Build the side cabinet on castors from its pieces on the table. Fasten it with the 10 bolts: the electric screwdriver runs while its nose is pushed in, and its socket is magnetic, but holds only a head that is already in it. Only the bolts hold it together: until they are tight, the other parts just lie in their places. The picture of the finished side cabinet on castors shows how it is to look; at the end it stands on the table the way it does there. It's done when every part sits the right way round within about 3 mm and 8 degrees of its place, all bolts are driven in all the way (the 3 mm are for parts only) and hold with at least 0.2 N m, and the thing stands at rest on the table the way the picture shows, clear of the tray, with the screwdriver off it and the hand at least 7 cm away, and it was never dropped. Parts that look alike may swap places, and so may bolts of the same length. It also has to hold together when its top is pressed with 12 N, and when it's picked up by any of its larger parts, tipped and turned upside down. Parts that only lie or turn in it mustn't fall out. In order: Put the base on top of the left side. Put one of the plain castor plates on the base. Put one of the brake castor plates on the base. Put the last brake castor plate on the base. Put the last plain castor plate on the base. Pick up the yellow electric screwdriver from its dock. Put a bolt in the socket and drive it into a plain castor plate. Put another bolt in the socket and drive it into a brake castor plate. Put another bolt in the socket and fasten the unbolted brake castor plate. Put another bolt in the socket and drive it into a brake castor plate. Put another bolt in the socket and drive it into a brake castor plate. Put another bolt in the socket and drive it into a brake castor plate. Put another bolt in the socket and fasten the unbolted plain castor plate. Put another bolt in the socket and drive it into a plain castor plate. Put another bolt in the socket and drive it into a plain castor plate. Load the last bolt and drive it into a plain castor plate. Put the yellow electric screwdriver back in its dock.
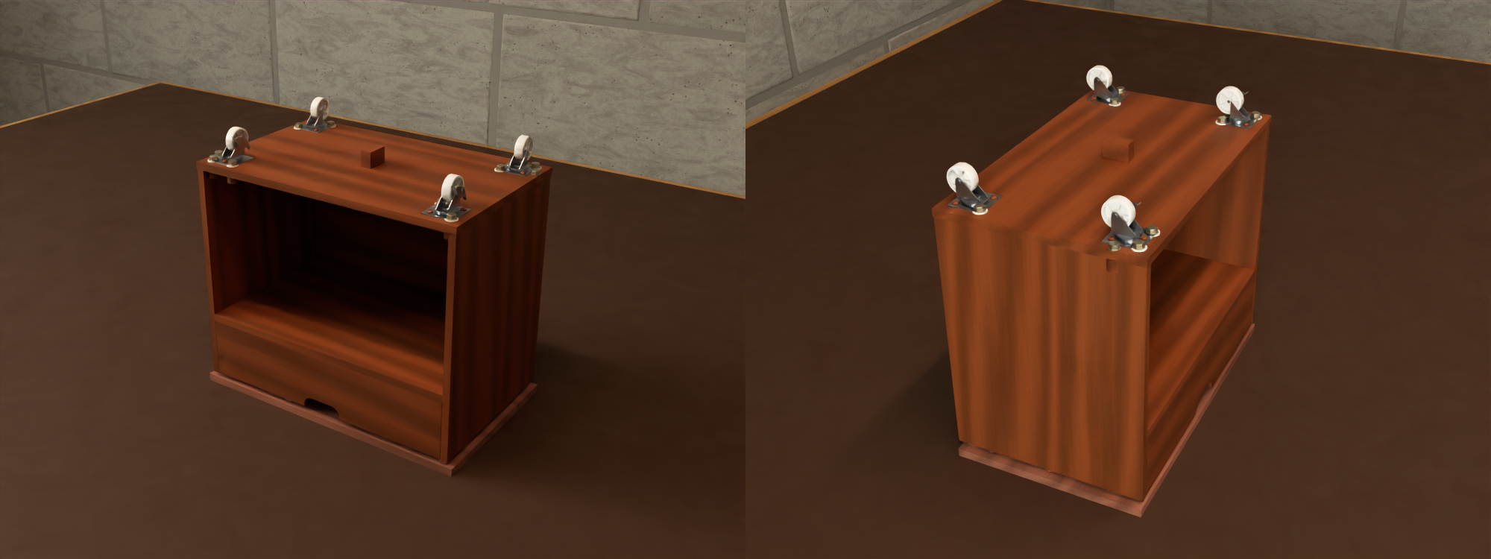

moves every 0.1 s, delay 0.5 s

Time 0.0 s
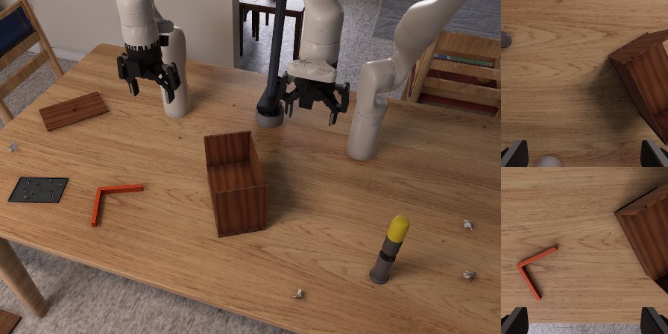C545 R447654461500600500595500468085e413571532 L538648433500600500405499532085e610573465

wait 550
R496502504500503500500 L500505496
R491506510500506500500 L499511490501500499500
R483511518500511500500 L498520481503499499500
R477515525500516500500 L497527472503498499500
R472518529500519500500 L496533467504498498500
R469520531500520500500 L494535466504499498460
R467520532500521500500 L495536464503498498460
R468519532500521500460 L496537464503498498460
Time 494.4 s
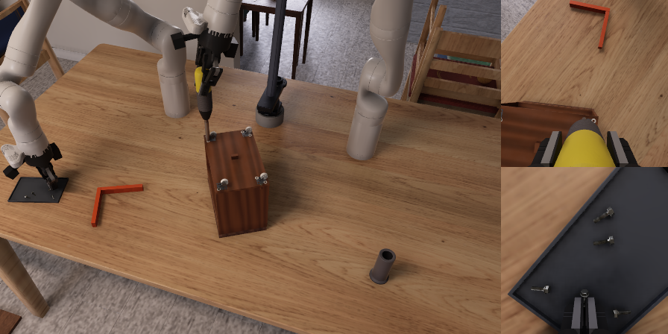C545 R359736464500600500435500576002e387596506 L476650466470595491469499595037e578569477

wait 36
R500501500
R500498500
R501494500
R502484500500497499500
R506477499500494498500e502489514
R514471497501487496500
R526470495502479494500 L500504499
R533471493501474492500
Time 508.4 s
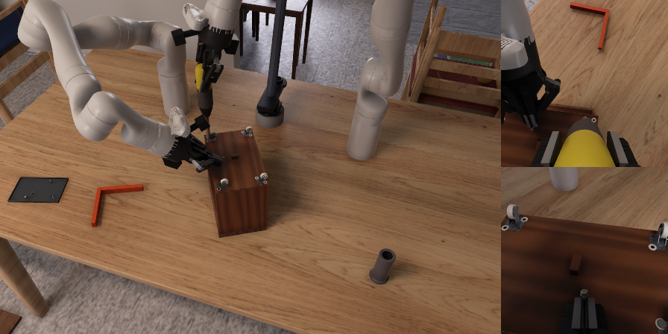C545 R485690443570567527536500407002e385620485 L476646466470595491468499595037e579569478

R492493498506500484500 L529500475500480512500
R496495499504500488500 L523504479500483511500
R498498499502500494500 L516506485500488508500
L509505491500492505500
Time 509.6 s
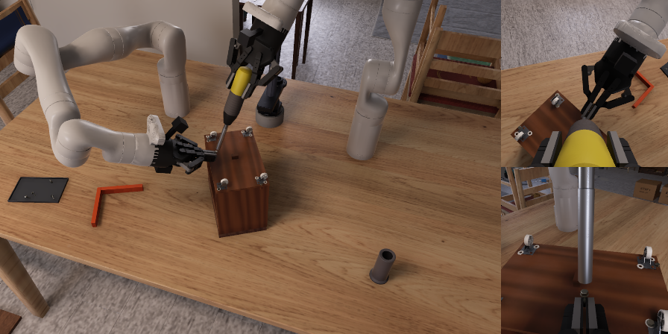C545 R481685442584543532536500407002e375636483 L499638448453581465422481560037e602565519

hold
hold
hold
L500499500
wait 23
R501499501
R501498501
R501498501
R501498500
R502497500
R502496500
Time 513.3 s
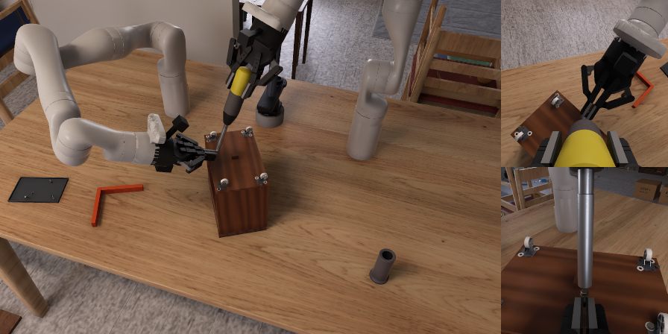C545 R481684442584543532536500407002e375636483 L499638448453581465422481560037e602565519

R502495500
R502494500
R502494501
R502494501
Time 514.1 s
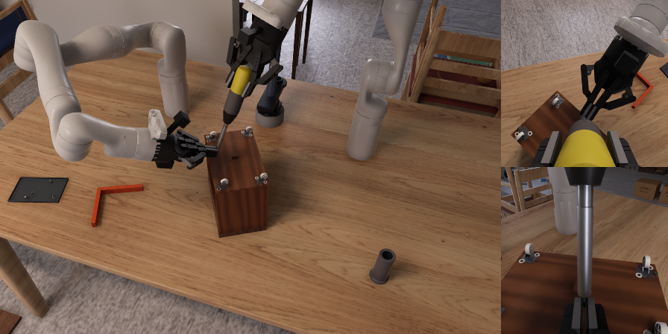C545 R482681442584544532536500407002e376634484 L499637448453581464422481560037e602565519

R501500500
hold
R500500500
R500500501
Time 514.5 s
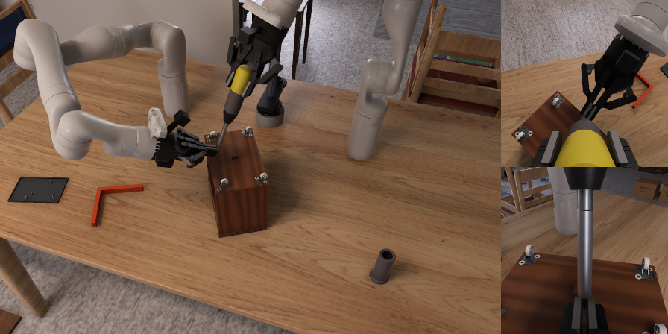C545 R482681442584544532536500407002e376633484 L499637448453581464422481560037e602565519

hold
R501499500
hold
hold
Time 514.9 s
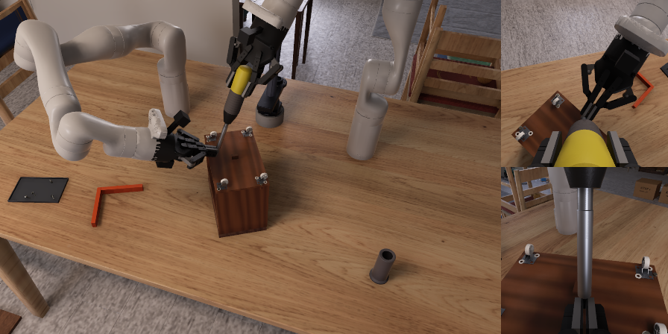C545 R482681442584544532536500407002e376633484 L499637448453581464422481560037e602565519

hold
hold
hold
hold
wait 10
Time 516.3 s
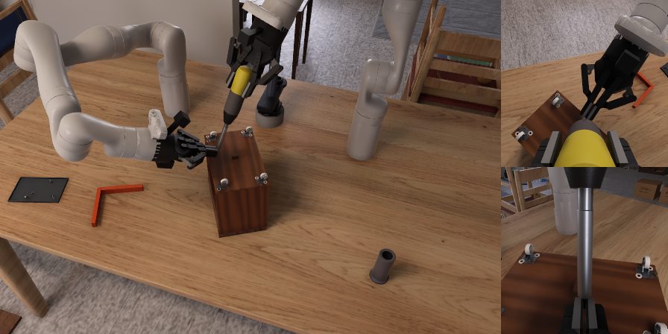C545 R482681442584543532536500407002e376634484 L499638448453581464422481560037e602565519

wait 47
R500500500500500499511
hold
hold
hold
R500499501501500500500
hold
L499497500499500501500
R497501498
R494500497
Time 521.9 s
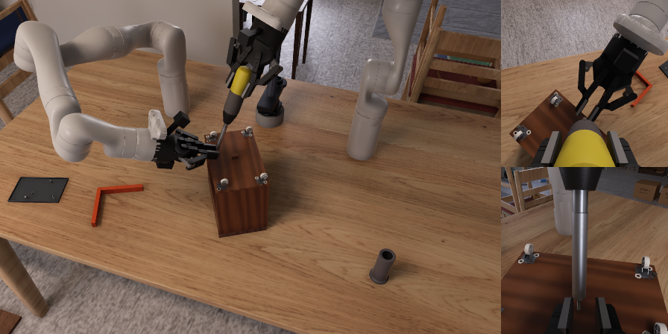C545 R482681442584543532536500407017e376634484 L499638448453581465422480560037e602565519

R486499495
R478497494500500501500 L500498501
R469498494502502504500 L496498505500503498500
R463500496504503508500 L490498510500508495500
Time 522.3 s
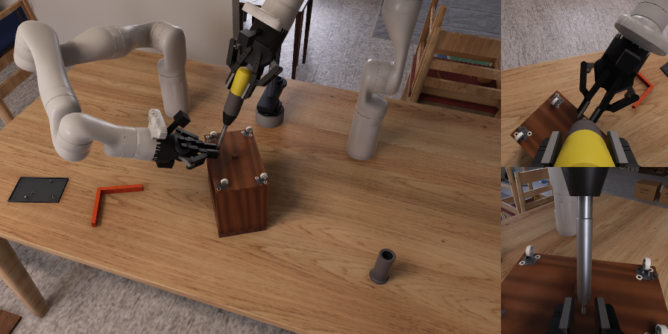C545 R482681443584543533536500407017e376634484 L498638448453581464422481560037e602565519

R456505499505505512500 L481498519500514491500
R454509504506506515500 L473498526499520487500
R452512507506507516500 L467497531499525486500
R452514510506508516494 L466498531501526486500
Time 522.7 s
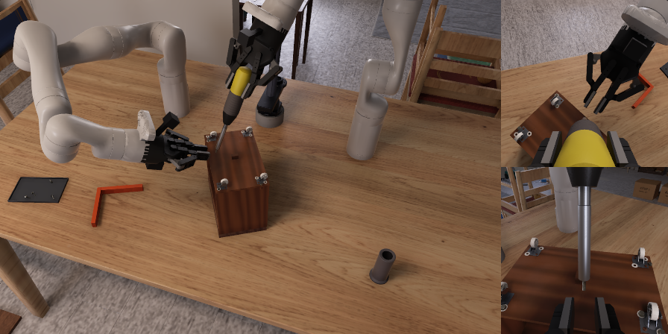C545 R475680440584544532535501406017e375634484 L498638448453581465423481560037e602565519

R452516511506509516500 L468503531502525488500
R452517512506509516500 L473509528502523490500
R453518512505509515500 L482514519501516493500
R453517513504509515500 L490514510501509497500
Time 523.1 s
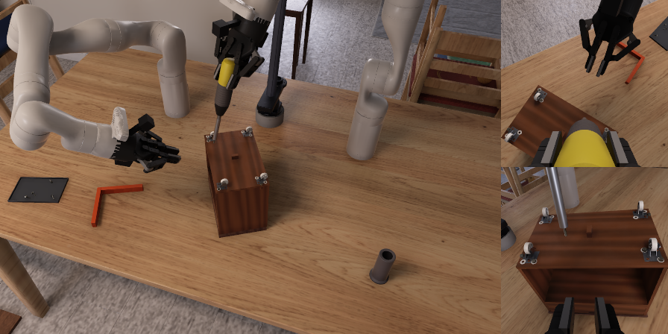C545 R456683440577556529526514404017e373627490 L489637457459588475437493578037e598564505

R454516514504510516500e498482522 L496511504
R454516515504511516500 L499506501
R454519515503511515500 L501502500500500500500
R454520514502511514500
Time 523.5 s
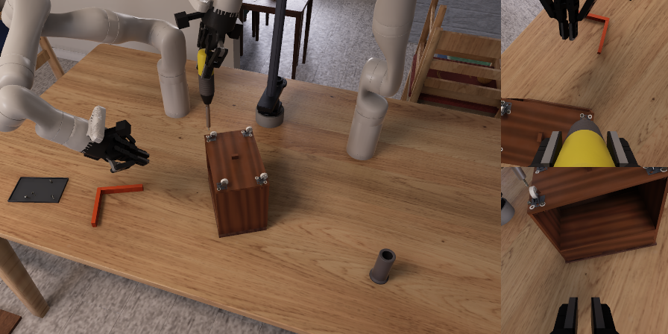C545 R435690445566571525508526404011e370618500 L477640469469595490468499595037e582568481

R454520514502512514500
R455519513501513515500 L500498500
R456520514501513515500
R456520515500512514500
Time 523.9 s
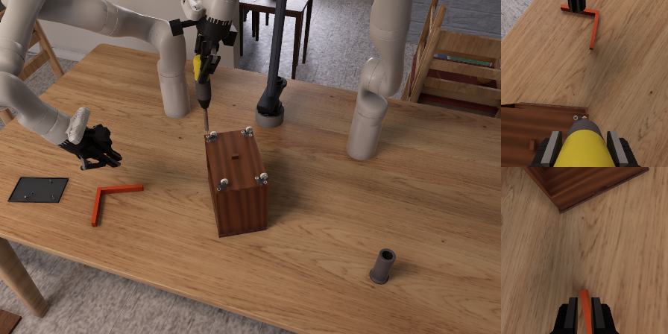C545 R415697451552583520486531406011e369610509 L475644471470595492472499596037e578569477

R455520515499512514500
R456521513499513514500
R456522513498514513500
R457524513498514513500e499495511
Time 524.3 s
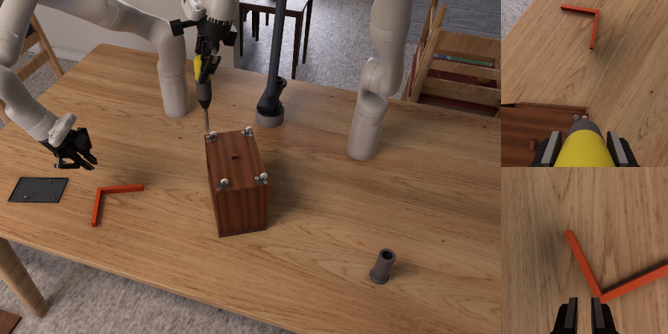C545 R395706456537592514463528411011e369604517 L475645471470595492472499596037e578569477

R460525512497513513500
R468527510497512511500
R476521508497509509500
R486514505498506506500
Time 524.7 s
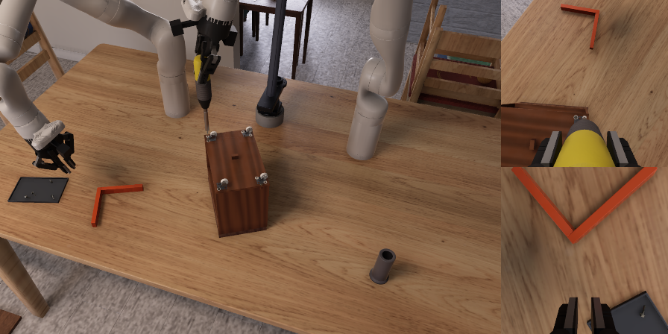C545 R376716462520598508442518421011e371599523 L475645471470595492472499596037e578569477

R495507501
hold
R501500499
hold
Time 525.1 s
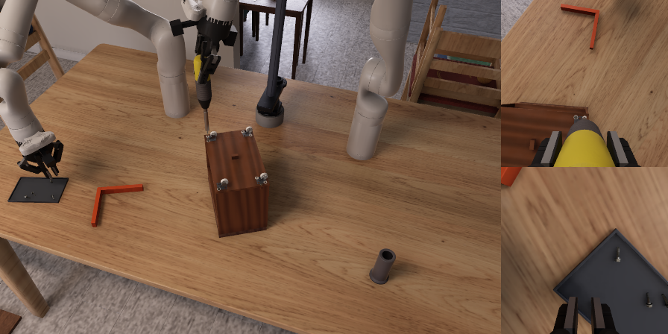C545 R359727467504600502426504433011e370598526 L475645471470595492472499596037e578569477

hold
hold
hold
hold
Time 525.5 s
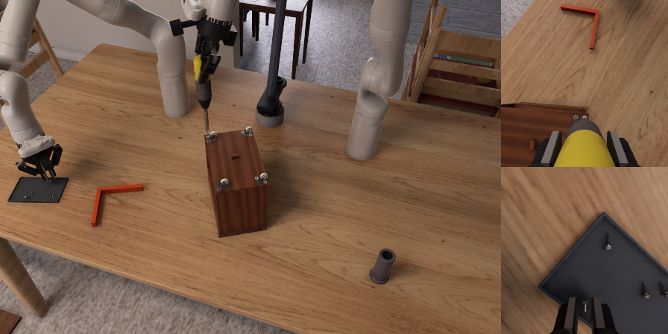C545 R357730468501600500423501436011e370598525 L475645471470595492472499596037e578569477

hold
hold
hold
hold
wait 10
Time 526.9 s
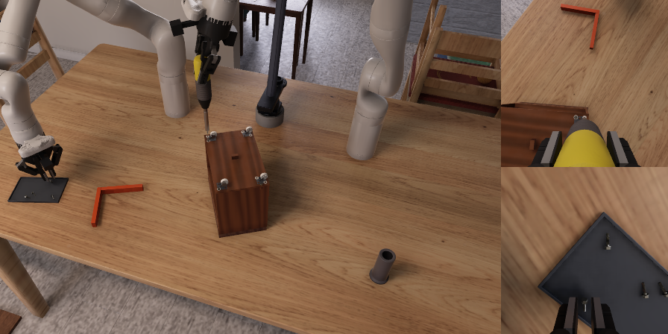C545 R357730468501600500423501436011e370598525 L475645471470595492472499596037e578569477

hold
hold
hold
hold
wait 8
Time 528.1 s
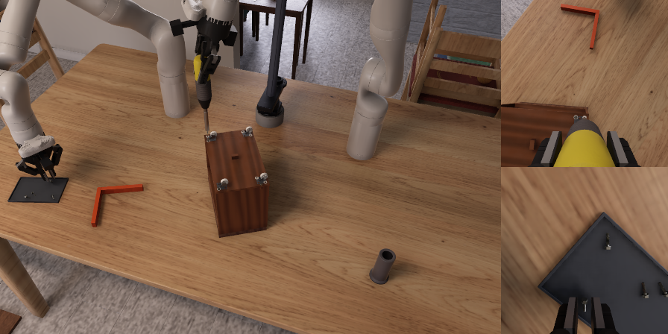C545 R357730468501600500423501436011e370598525 L475645471470595492472499596037e578569477

hold
hold
hold
hold
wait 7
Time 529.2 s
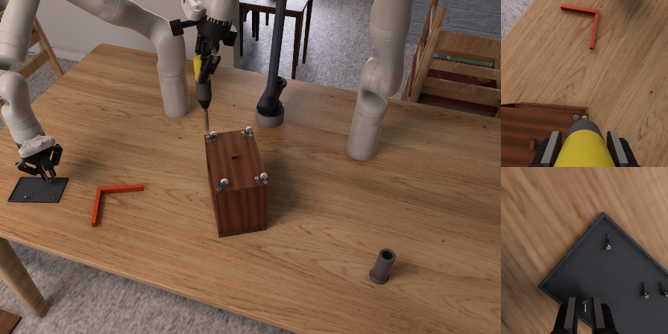C545 R357730468501600500423501436011e370598525 L475645471470595492472499596037e578569477

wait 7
R500502500 L500499500
R500504501 L500500500
R500508501 L500502500
R499510501 L499504500
R499511500 L499505500
R499510500 L500505500
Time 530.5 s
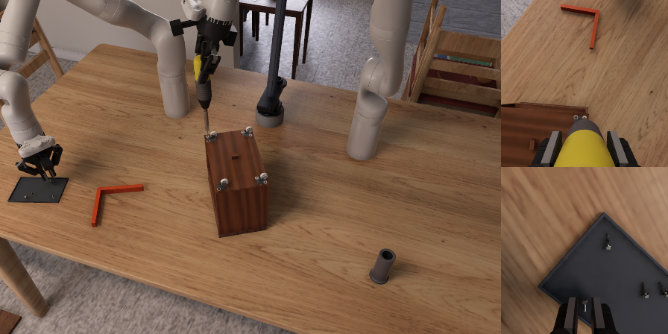C545 R357730468501600500423501436011e370598525 L475645471470595492472499596037e578569477

R500508500 L500503500
R500506501 L501502500
hold
R500501500
